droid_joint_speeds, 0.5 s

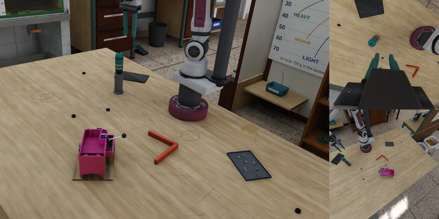R joints 63 -2 108 -26 89 72, 132 -259 299, -1 2 -100, -32 95 2, 29. Camera 973 785 699, -63 -60 -49, -72 68 9

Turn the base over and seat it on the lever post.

[0.58, 0.25, 0.05, 0.17, -0.40, 0.60, 0.64]
